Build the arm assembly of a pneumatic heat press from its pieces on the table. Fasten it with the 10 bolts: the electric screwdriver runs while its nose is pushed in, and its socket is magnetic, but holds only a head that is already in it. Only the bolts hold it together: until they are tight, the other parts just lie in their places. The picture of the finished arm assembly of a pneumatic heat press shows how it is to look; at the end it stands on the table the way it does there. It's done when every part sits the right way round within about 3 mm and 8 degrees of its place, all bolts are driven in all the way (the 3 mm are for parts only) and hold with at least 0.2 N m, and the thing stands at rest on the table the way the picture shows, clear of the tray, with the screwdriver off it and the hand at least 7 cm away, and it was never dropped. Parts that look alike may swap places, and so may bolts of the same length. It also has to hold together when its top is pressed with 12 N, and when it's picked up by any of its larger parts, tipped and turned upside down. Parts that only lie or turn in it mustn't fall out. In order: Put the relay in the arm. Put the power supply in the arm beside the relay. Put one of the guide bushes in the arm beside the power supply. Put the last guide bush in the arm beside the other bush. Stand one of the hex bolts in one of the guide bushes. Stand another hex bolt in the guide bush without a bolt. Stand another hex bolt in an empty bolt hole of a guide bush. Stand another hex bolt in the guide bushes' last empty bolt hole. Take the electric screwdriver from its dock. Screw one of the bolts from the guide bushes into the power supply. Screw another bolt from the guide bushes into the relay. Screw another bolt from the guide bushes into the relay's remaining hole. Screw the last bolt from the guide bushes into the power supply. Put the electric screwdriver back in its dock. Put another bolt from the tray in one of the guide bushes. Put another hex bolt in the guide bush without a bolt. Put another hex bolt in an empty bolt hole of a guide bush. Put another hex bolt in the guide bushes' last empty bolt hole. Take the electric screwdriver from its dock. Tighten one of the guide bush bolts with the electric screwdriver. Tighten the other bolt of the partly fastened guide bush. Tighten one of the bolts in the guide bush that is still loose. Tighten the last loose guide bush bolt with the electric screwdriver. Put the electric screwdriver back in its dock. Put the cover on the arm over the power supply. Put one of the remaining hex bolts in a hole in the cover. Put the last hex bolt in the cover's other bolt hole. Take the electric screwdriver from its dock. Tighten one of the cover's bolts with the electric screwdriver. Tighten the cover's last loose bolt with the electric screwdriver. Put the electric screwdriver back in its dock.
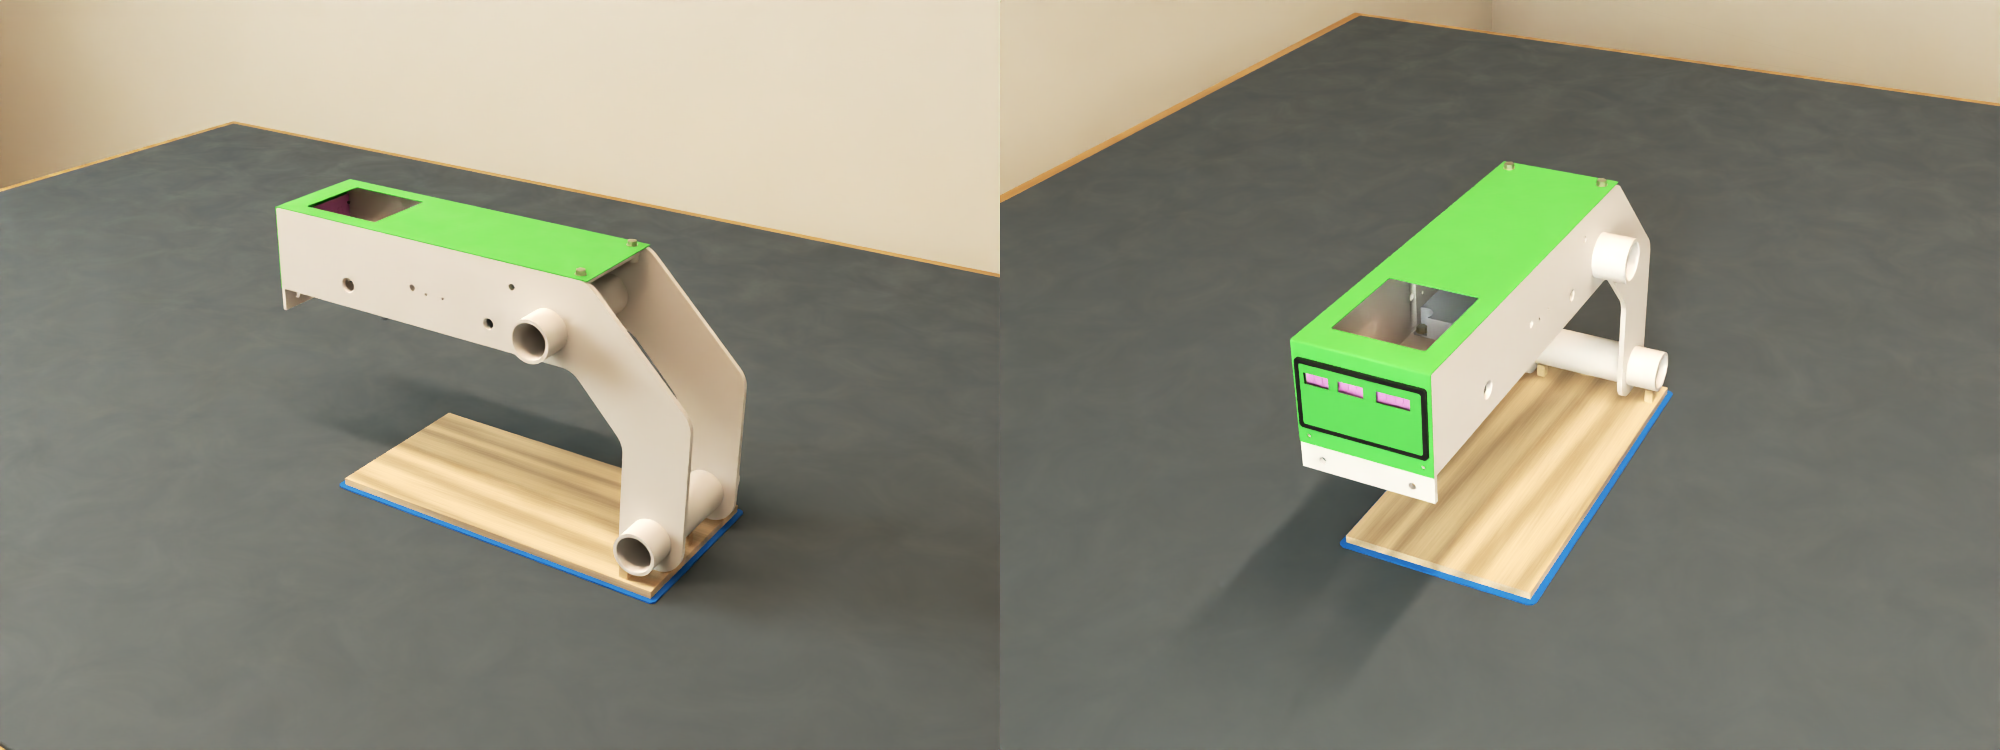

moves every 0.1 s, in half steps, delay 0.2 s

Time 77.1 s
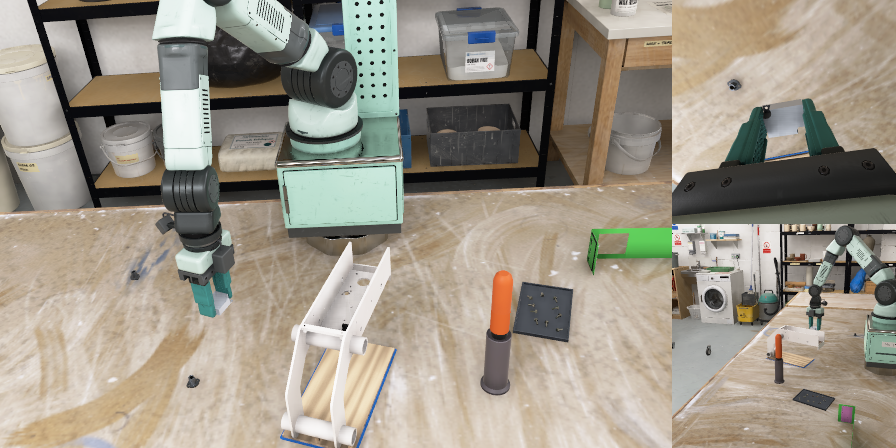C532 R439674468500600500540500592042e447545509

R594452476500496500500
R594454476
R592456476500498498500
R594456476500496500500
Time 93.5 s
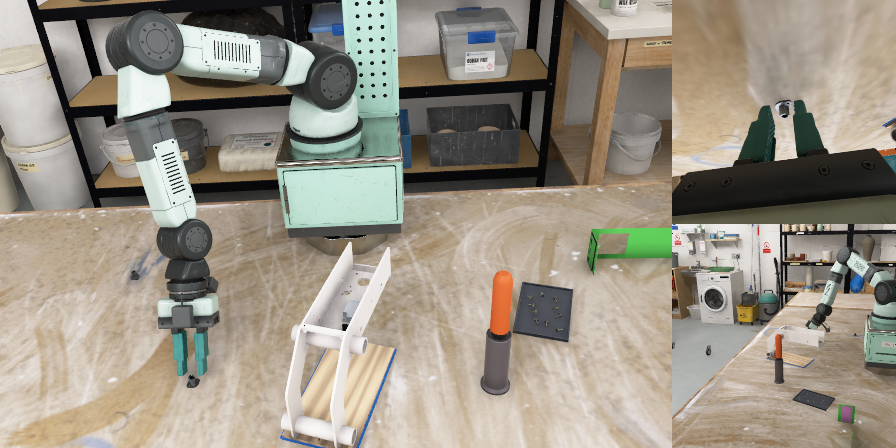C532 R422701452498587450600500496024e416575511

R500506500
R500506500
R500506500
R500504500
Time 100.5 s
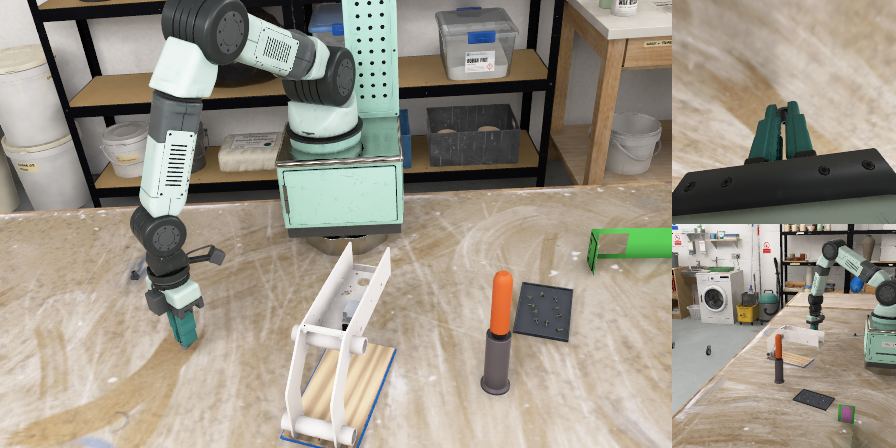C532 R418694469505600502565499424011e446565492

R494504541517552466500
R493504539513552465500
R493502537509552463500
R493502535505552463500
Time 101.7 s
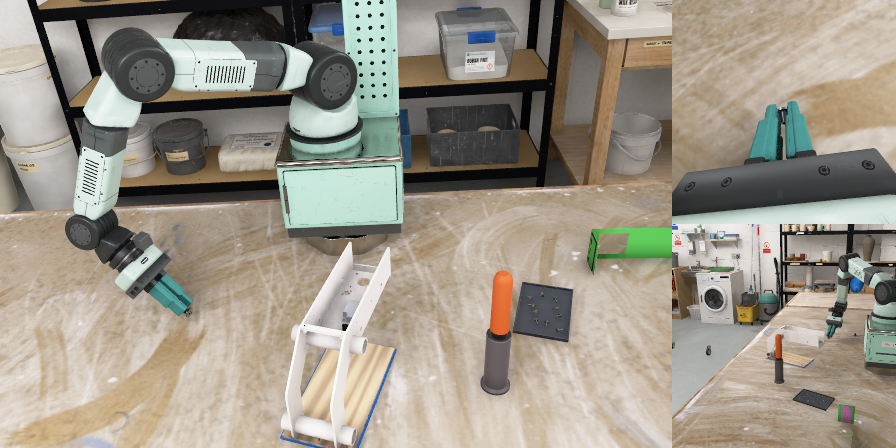C532 R413695491569564465455499411011e406585521

R486506521482542475500
R489522515486530483500
R495526508491516493500
R498520504
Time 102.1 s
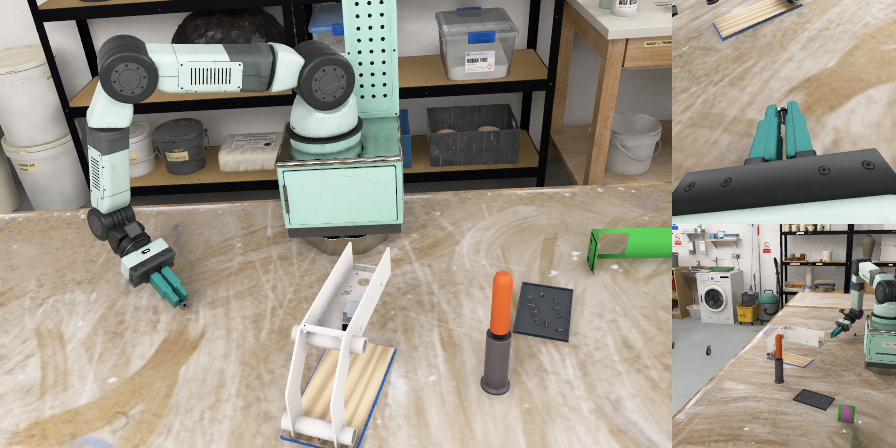C532 R410695496562543435428500431011e398593536

R500512500
R500508500
hold
R498502500
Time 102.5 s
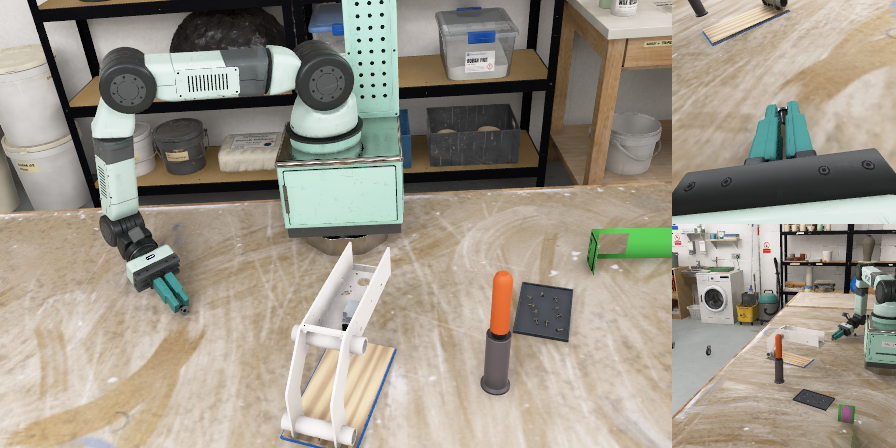C532 R409699496560540431425500434011e397597538

hold
hold
hold
hold
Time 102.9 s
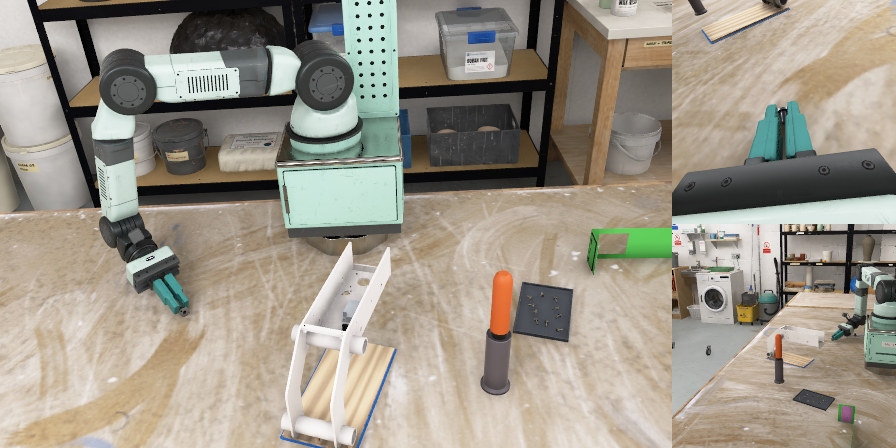C532 R409699496560540431425500434011e397597538

R502504500
R502506500
R502508500
R500506500
R500504500
R500504500
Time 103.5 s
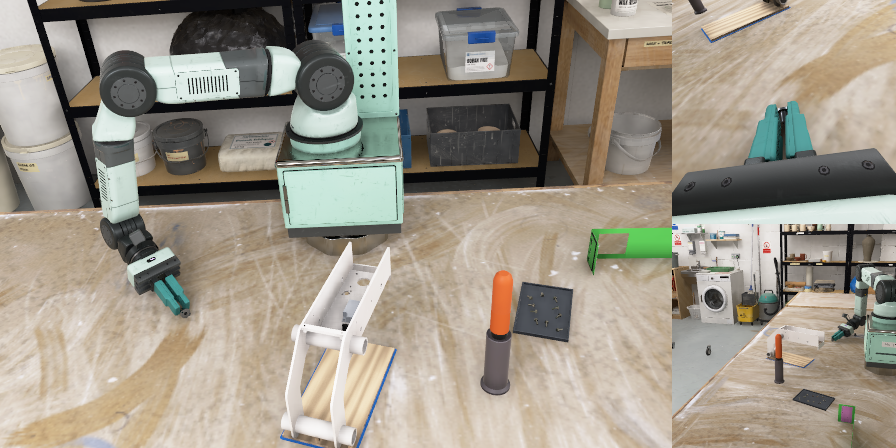C532 R409701496560540431425500434011e396599538

hold
hold
hold
hold
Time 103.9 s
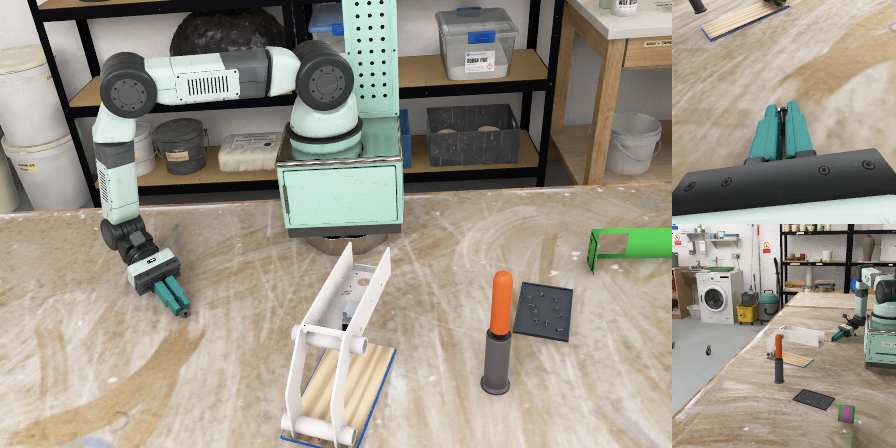C532 R409701497560540431425500434011e396599538

hold
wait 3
R500502500502500500540e499500508
R500502500502500500540
R500502500500500500540
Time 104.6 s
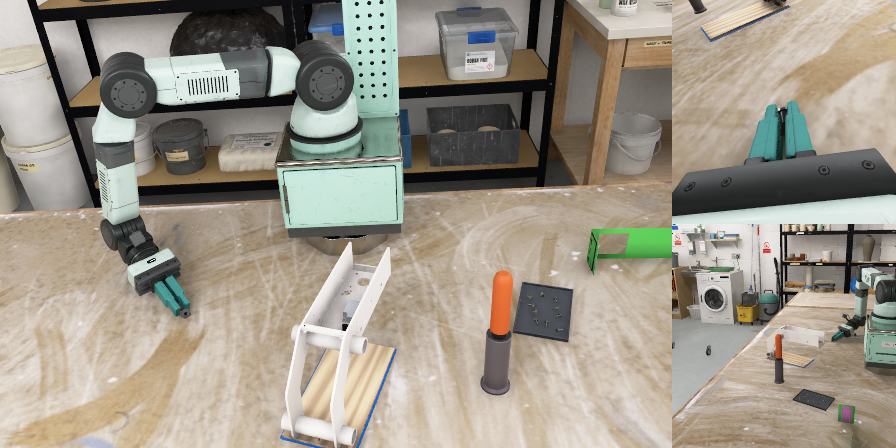C532 R409701497560540431425500434011e396599539

R500500498500500500540
hold
hold
hold
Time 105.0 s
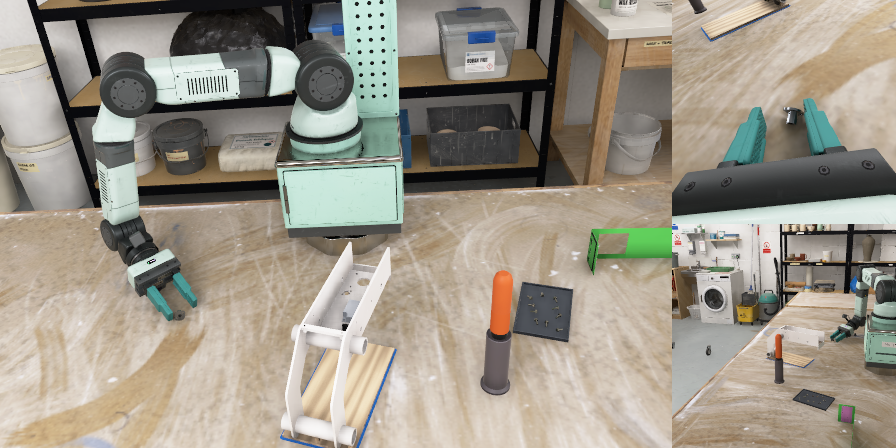C532 R409701496560540431425500434056e396599539

hold
hold
hold
hold
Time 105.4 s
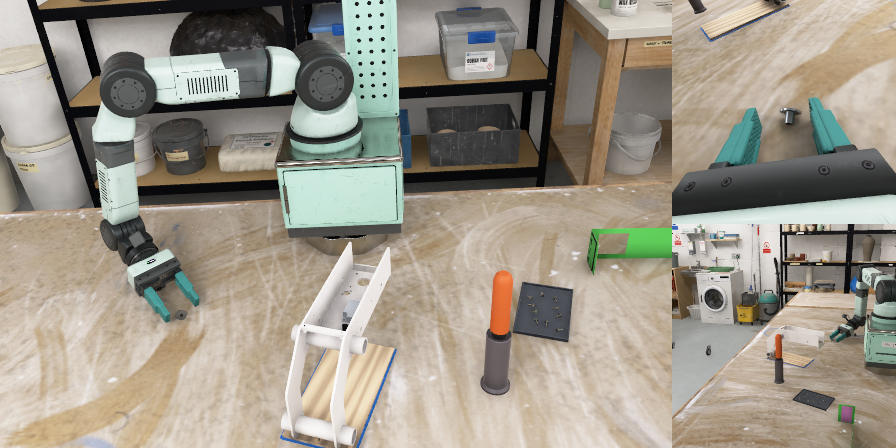C532 R409701496560541431425500434056e396599539

hold
hold
hold
hold
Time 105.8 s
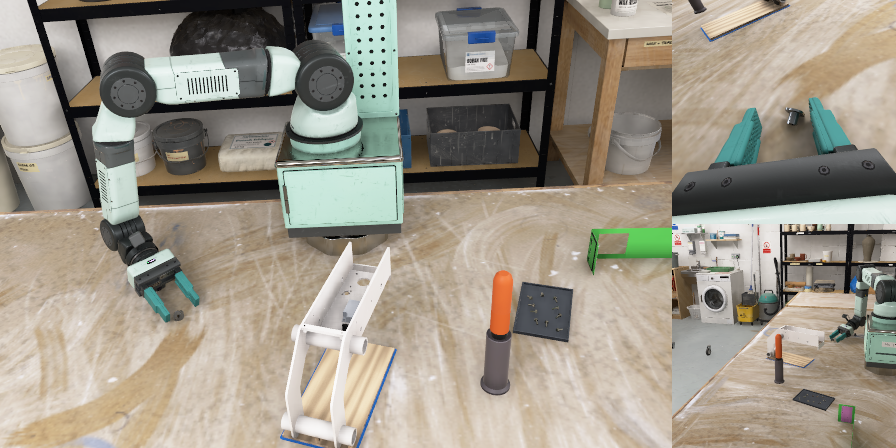C532 R409701496560541431425500434056e396599539

hold
hold
hold
hold
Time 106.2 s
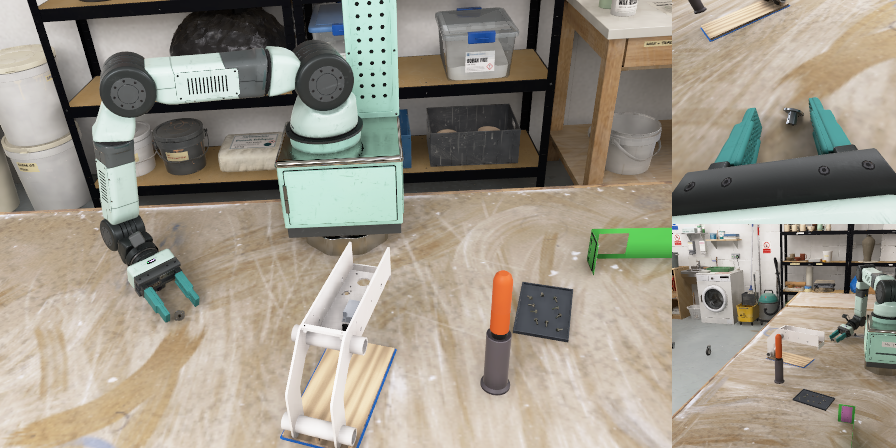C532 R409701496560541431425500434056e396599539

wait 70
R500496502500498500489
R493480509500496500500
R489468515500488500488
R499474510500466500500
R508486503500446500500
R512492501500436500500
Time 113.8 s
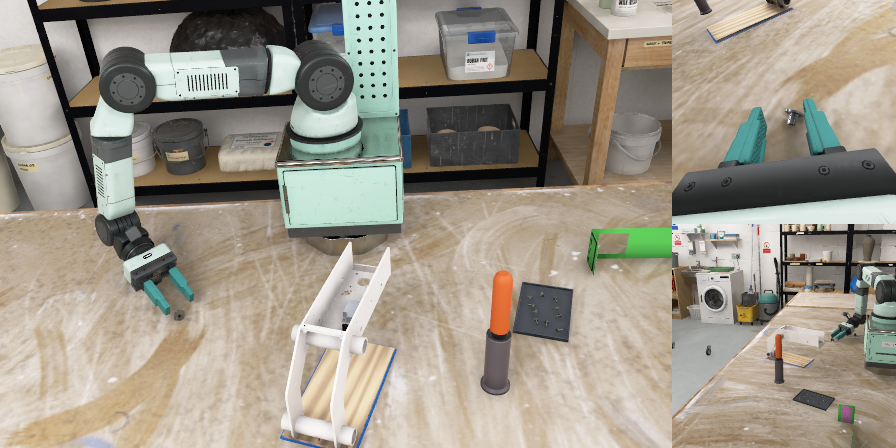C532 R408697498565541436430500429044e397596537

R512496501500436500500
R512496499500434500503
R512496501500436500497
R510496501500436500500
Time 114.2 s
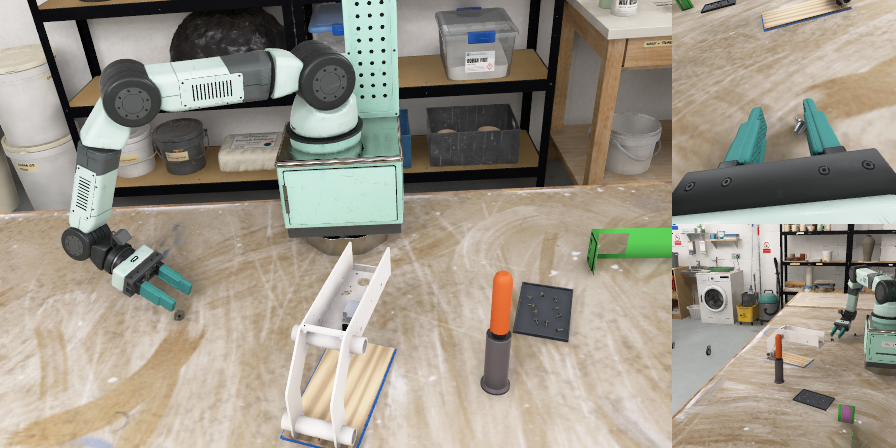C532 R410695499587541471469500405044e401602524

R506496501500436500500
R504496500500436500500
R504496500500436500500
R502496500500438500500
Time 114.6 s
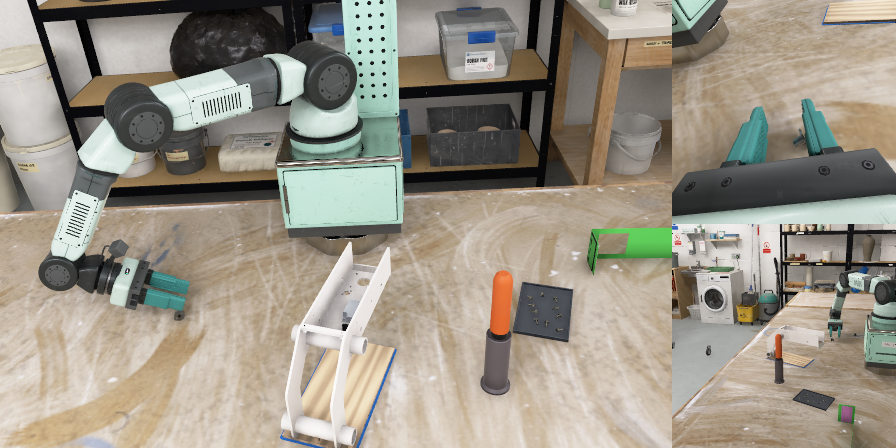C532 R412694499590541515517500401041e408609511

R500496500500438500500
R498494498500436500503
R498494498500434500500
R496496496500436500500
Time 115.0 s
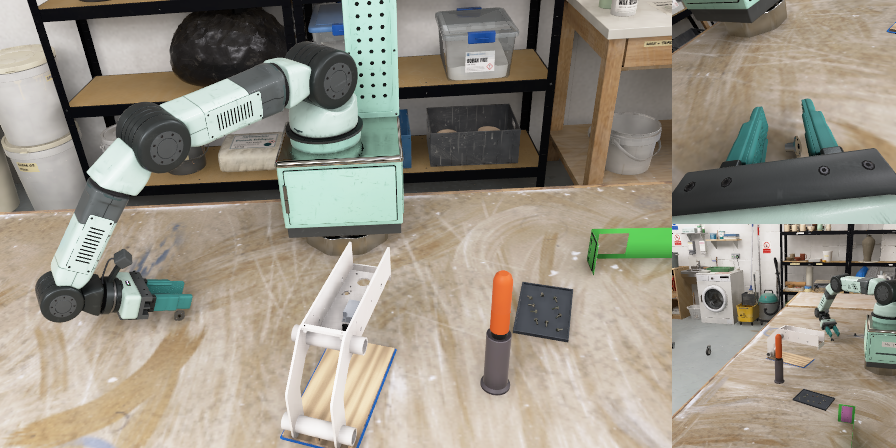C532 R412693499573541554560500420041e418612499

R494496495500436500494
R493494493498436502500
R493494493498436502493
R491496491500436500500
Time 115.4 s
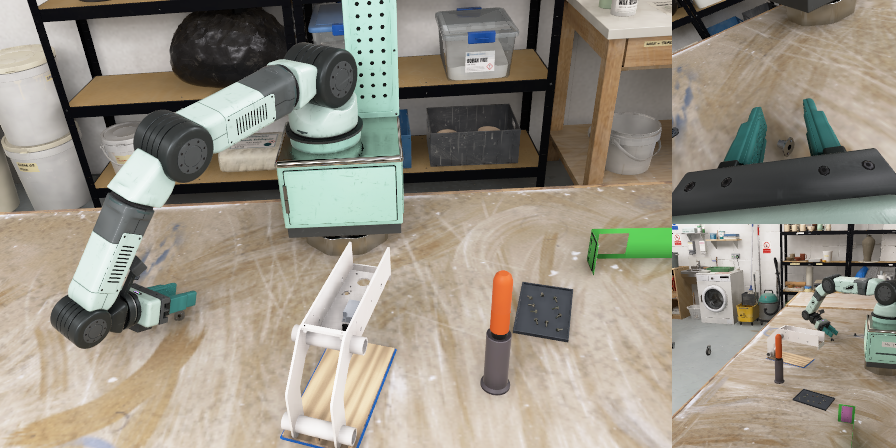C532 R411692498540541582590500457044e430608489

R491496487500434500500
R491496487500438500500
R493498487500440500500
R491512493500454500500
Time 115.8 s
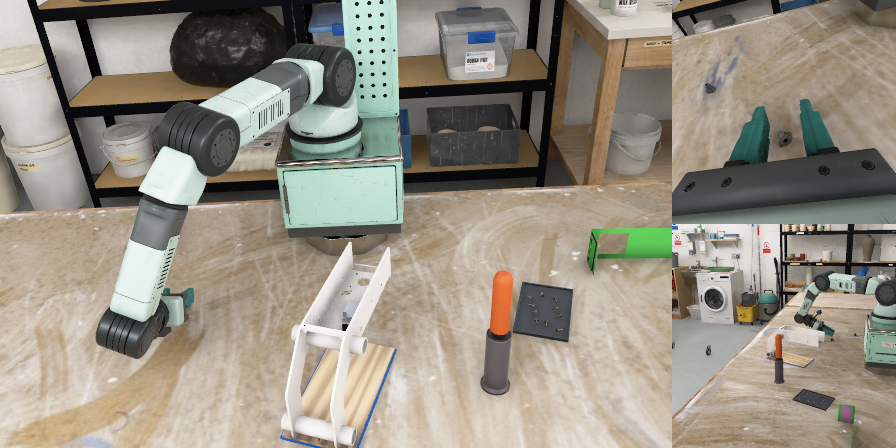C532 R409691496498542591600500503037e444601480

R494524497500468500500
R496526502
R500518504498496500500
R498510502
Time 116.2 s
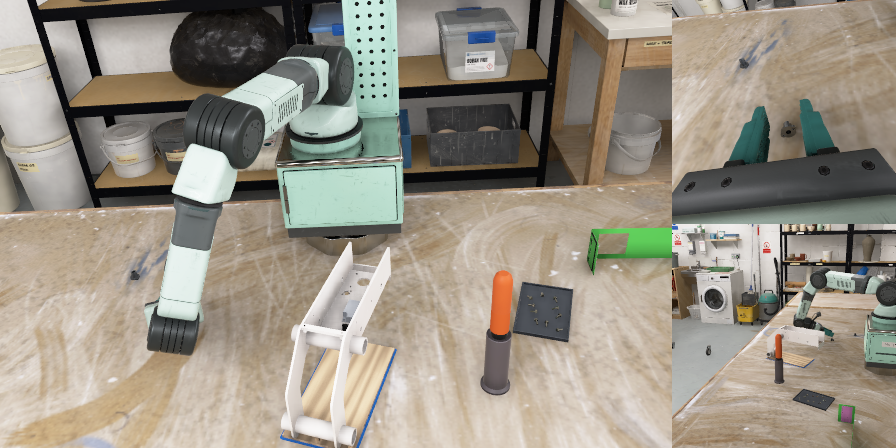C532 R407694494471542586595499532037e451601477

R500506500
hold
hold
hold
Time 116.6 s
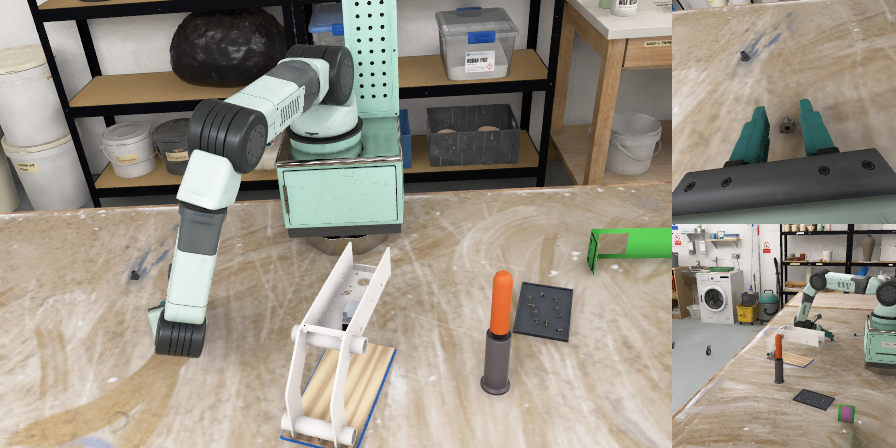C532 R407696495470543585594500533037e451601477

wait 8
R498502502500498500497
R499504506
R499506508500496500507
R498510504
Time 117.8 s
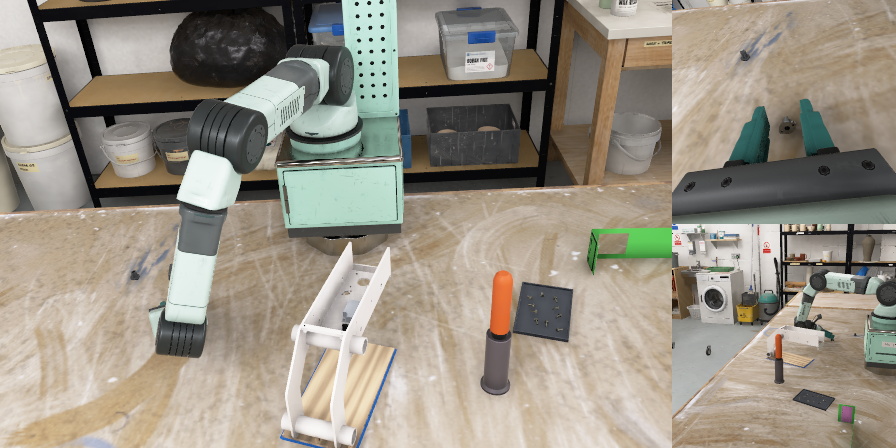C532 R407697496470543585594500534034e451601477

R498512502
R500512500
R500510500
R500510500
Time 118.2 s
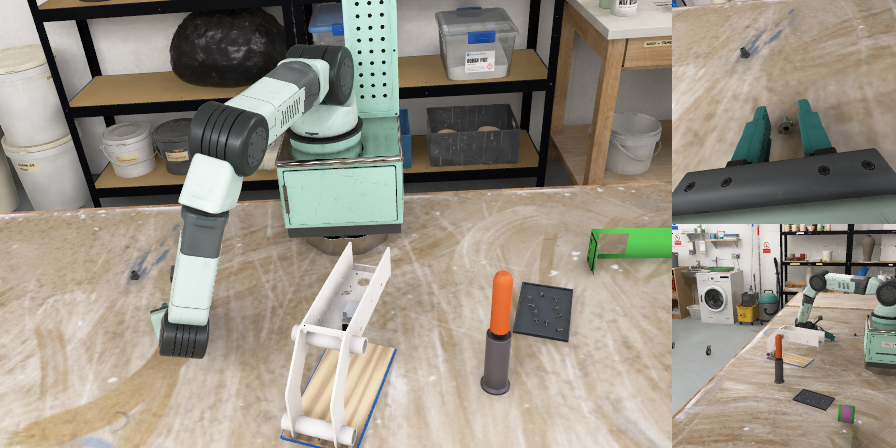C532 R407699496469543585594500535034e452603477

R500510500
R500508500
R500506500
R500506500
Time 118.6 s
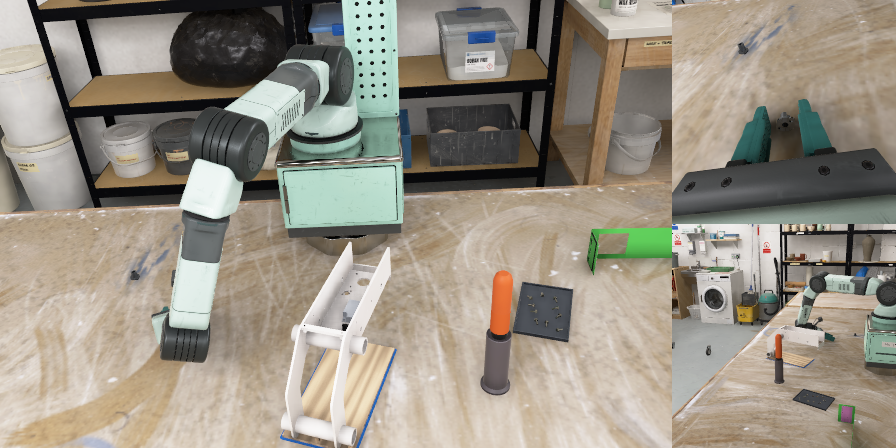C532 R407701496469543585594500535034e451605477

R500504500
R500504500
R500506500
R500500500
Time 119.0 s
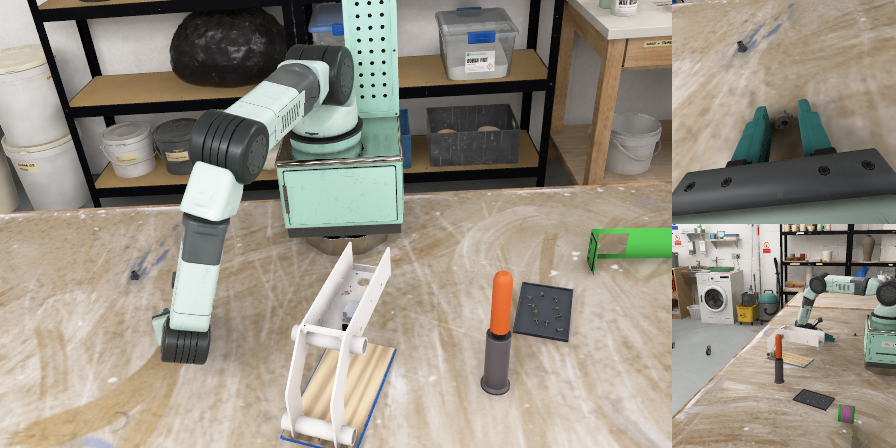C532 R407702496469543585594500535033e451606477

hold
hold
hold
hold
hold
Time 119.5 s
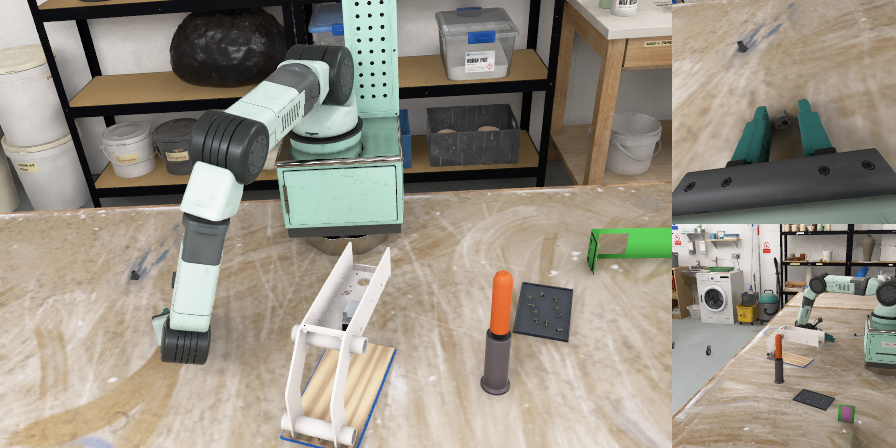C532 R407702496469543585594500535034e451606477

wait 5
R500500500500500500466
hold
hold
hold
hold
R500492500
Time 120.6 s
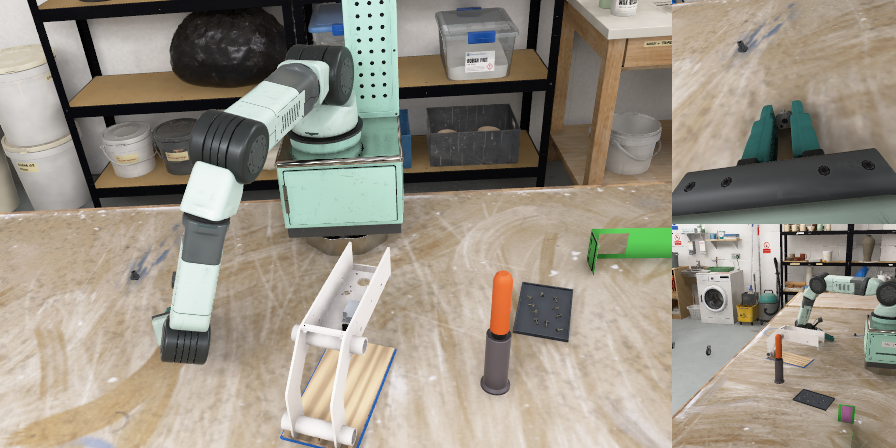C532 R407702496469543585594500535019e451606477

R500482502
R500478500
R500480500
R500488500
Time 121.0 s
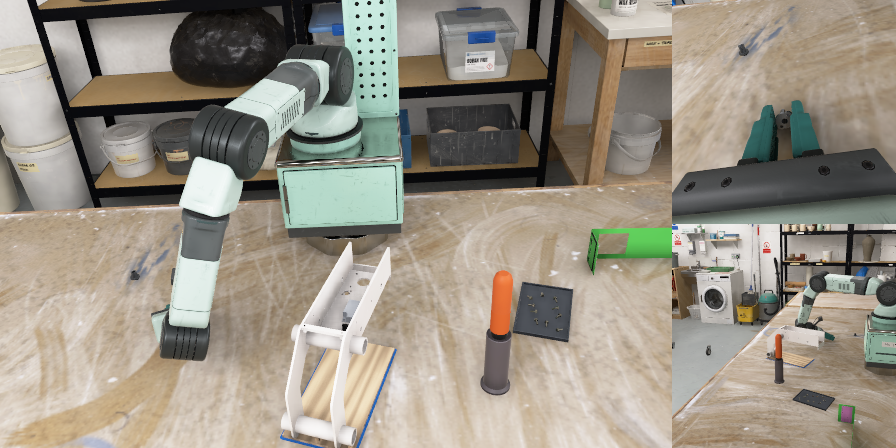C532 R407699496468543585594500535019e452603477

R500494500
hold
hold
hold
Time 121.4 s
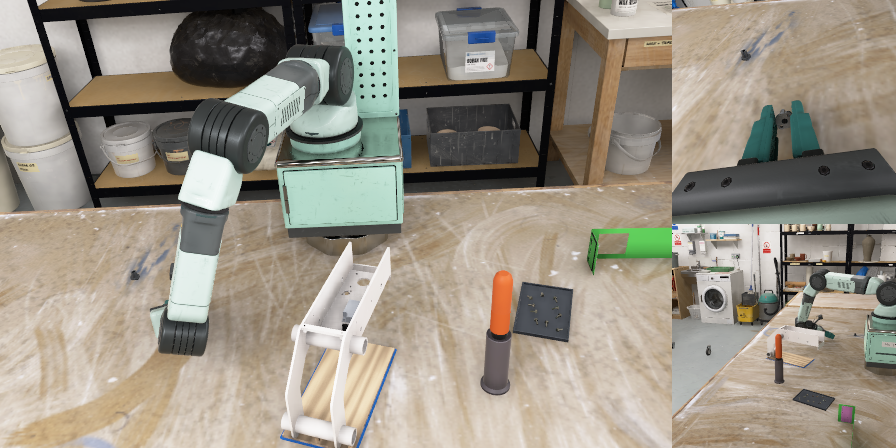C532 R407697496469543585594500535019e452601477

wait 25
R500498498
R507488489488492495500
R514476477471484488500
R529476459458476480500
R541486444454474474500
R552498433451472470500
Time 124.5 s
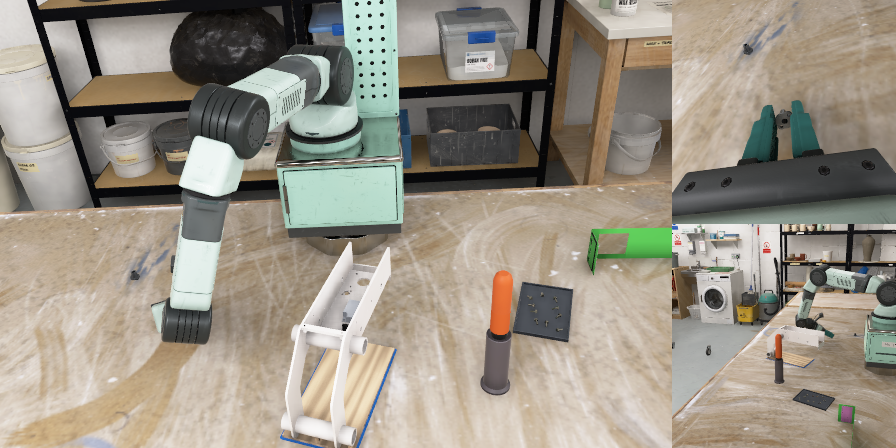C532 R409694493465556575591500542019e454586479

R558504429453472468500
R562508426455472466500
R564510424457472464500
R568512424456472462500
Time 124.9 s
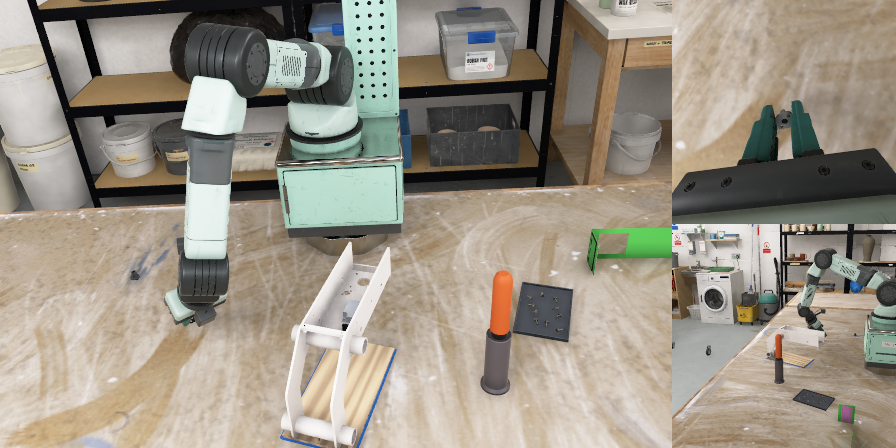C532 R420694478468585543579499561019e454569486

R572512423460472457500
R574508425462472455500
R570506432464474455500
R550514449475480466500
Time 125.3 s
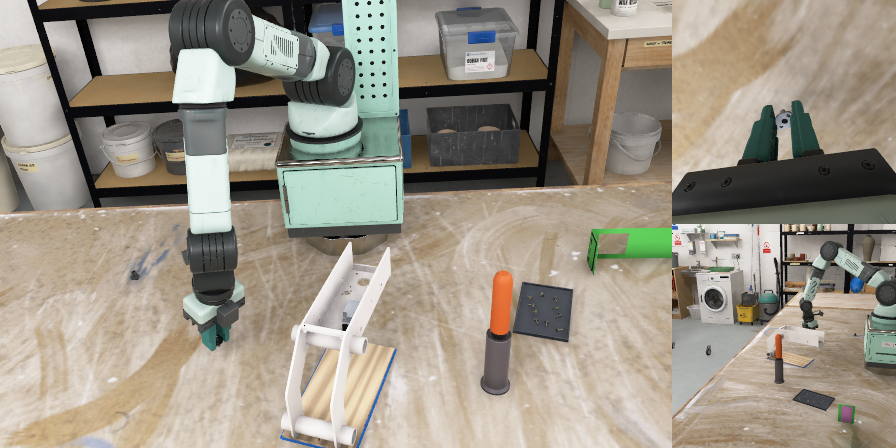C532 R436696462490599510564499577019e444565494

R527526469486488479500
R513528487493496489500
R504522496
R500512500
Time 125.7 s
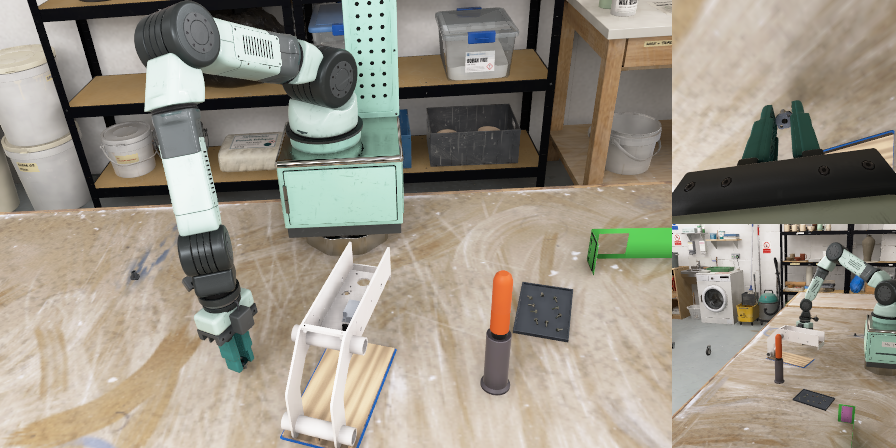C532 R445699452511599494554499584019e432572497

R500508502
hold
R500502500
hold
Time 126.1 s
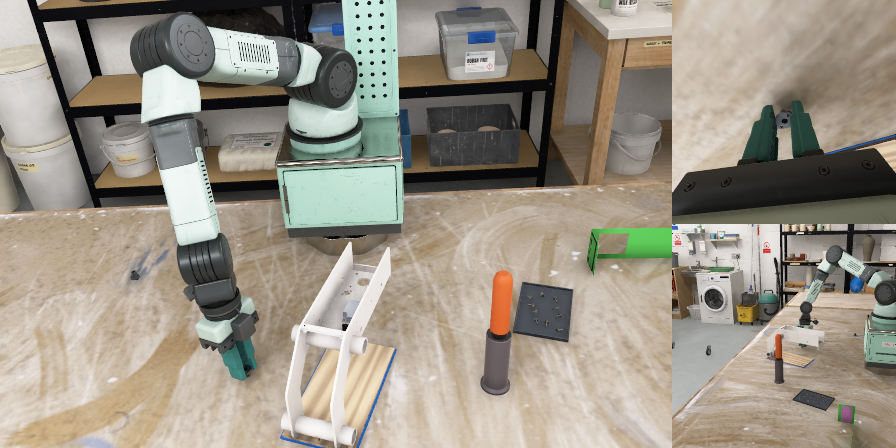C532 R445702452512599493554499584019e432573497

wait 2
R500502500
R500504500
R498506500
R498506500
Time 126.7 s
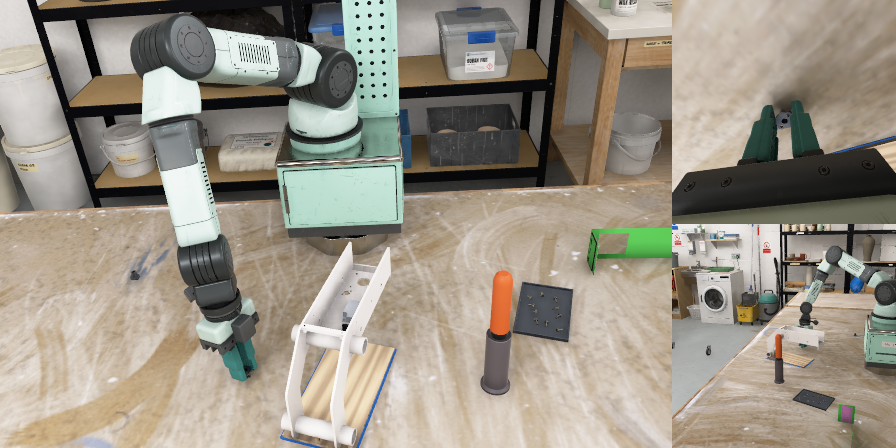C532 R445702452512599493554499584019e432573496

R500504500
R500504500
R500500500
hold
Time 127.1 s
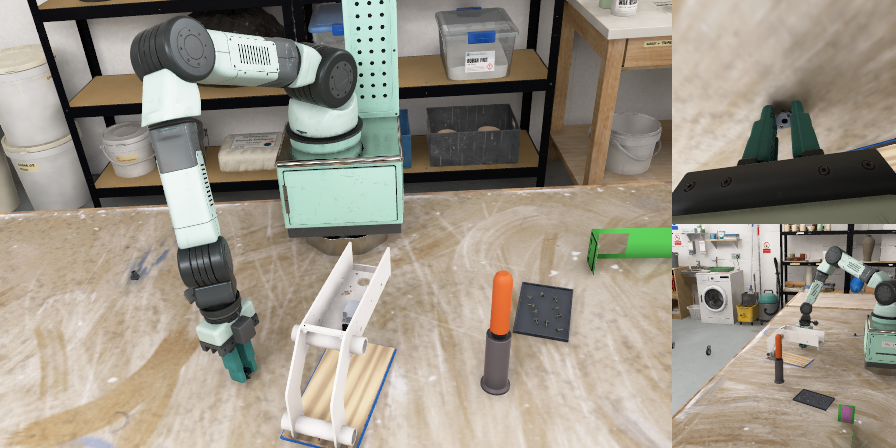C532 R445703452512599493554499584019e432574496

hold
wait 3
R500500500500500500514
R500500500500498500513
hold
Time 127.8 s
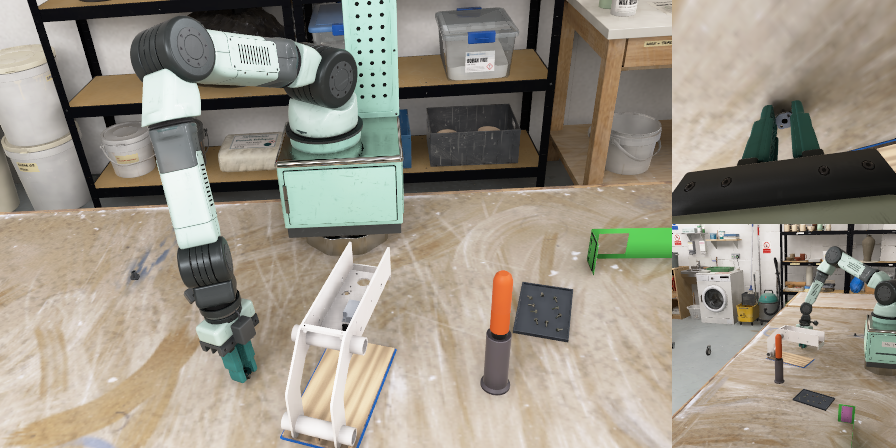C532 R445703452512599493554499584020e432574496

R500500500500500500500
hold
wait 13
R500496500500504500506
R500480500500514502500
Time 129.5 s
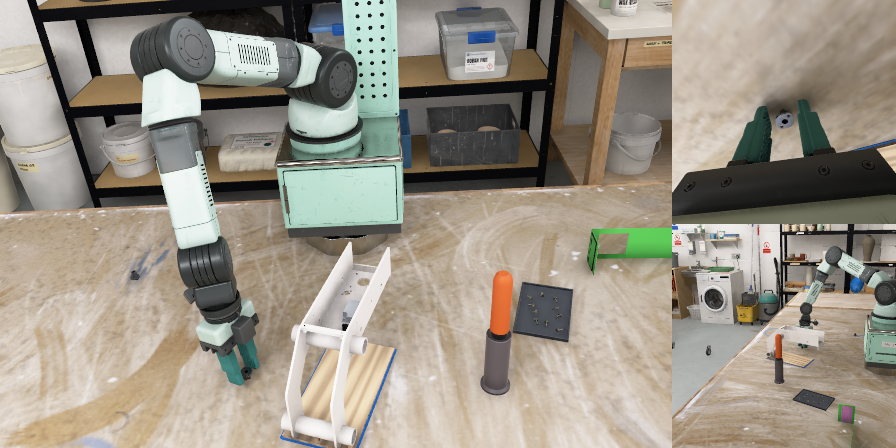C532 R445703452512599493553499585032e432574496

R502470500502526502507
R502476500502544502500
R500484500504558504500
R502486500504564504500
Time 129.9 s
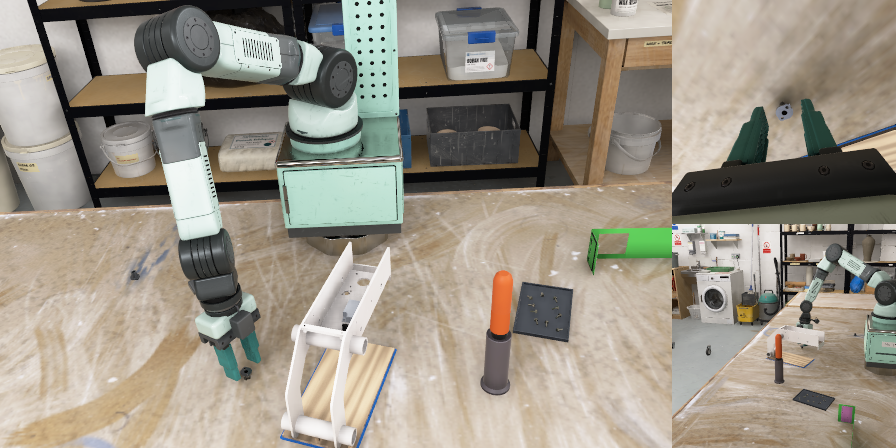C532 R445698452509599492569499572039e436569496

R502486500504564504500
R502488500504564504500
R502488500506564501506
R502488500506564501500
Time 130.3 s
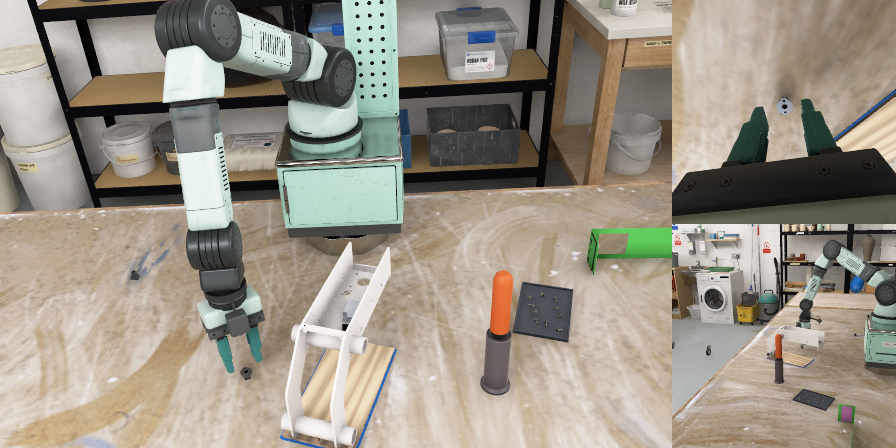C532 R445696452503600492594500533039e447564493

R502486500506564501500
R504488500506564499500
R504488500506564499500
R504488502506564499500
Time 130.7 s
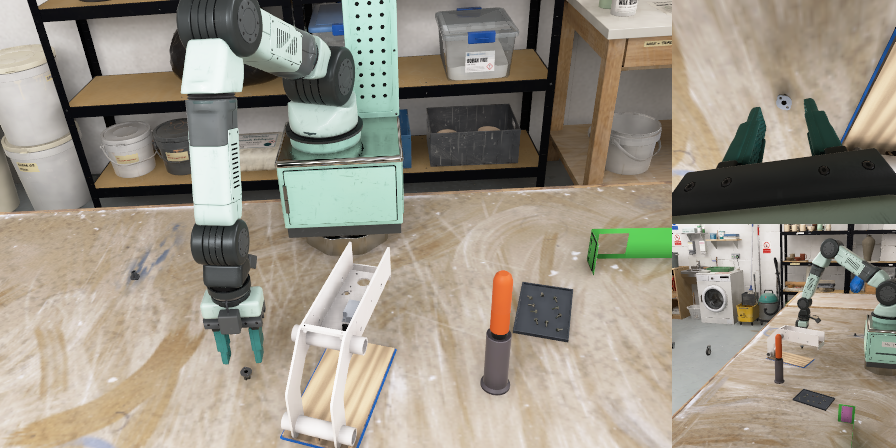C532 R446693452500600496599500485045e455562490

R502496502504556498500
R502520500502536498503
R502536500502518500500
R502532500
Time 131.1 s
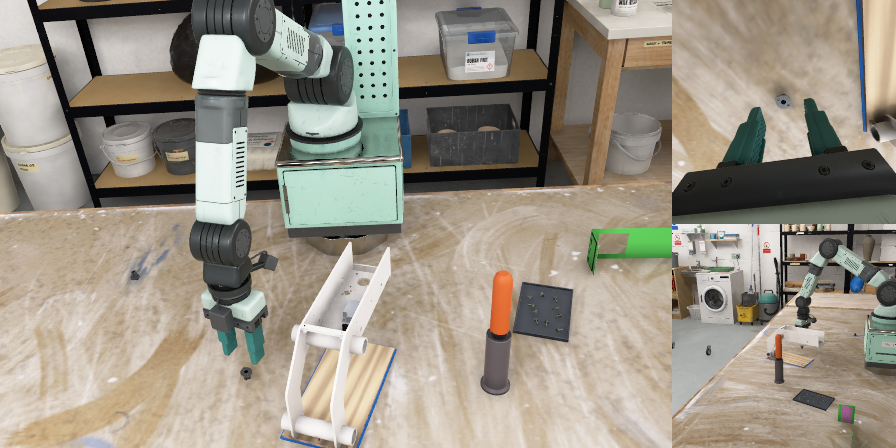C532 R447693452500600499586499449045e459562488

R500518500500500500495
R500510500
R498506500
hold
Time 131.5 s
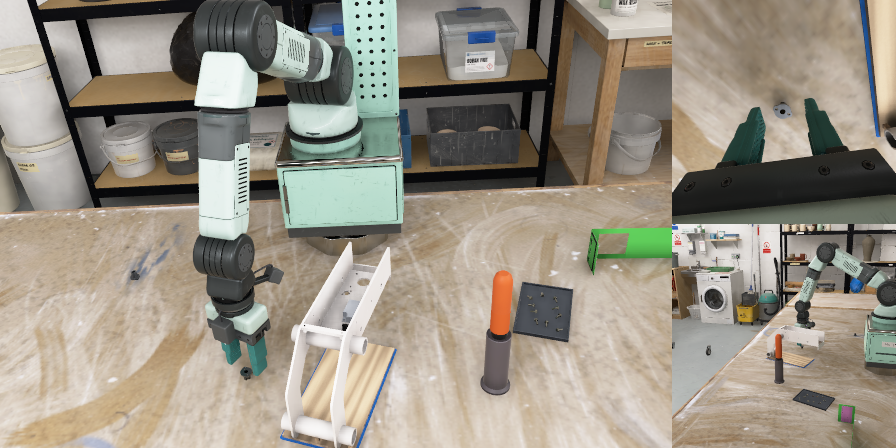C532 R447698452500600500584500446044e459566486

hold
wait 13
R500502500500496500490
R500508502500484500500
R498512502500476500488
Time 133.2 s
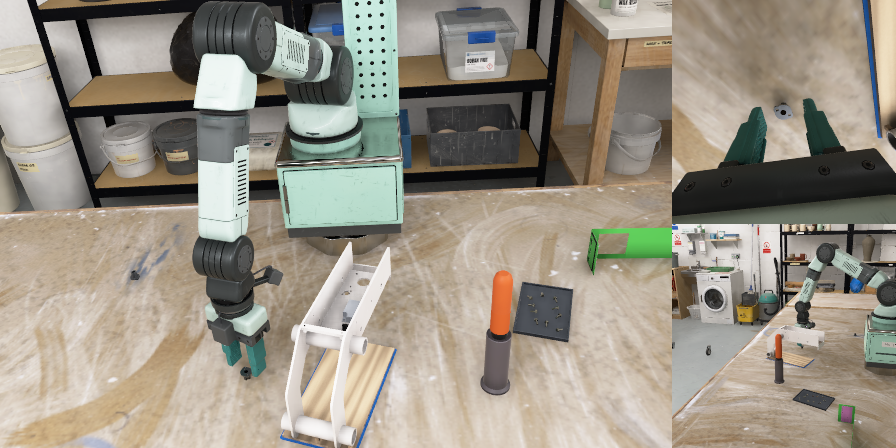C532 R447699452500600500585500448044e459566486

R498514502500482500500
R500512500500492500500
R500508500
R500504500
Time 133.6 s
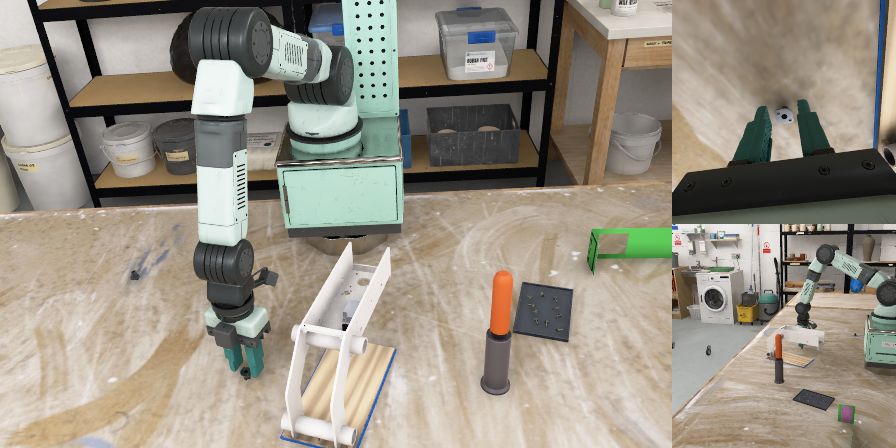C532 R446701453500600500591500458032e457568485

hold
hold
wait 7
R500500500500498500468
hold
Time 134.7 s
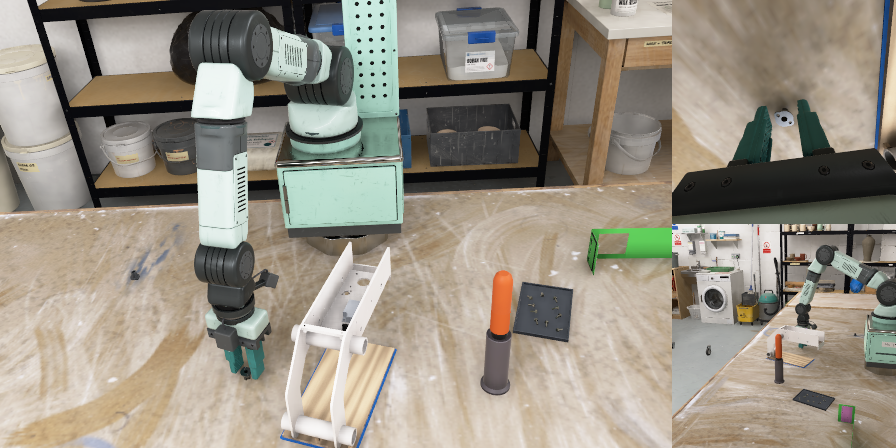C532 R446702453500600500591500459032e457569485

R500500500500500500500
hold
hold
R500494500
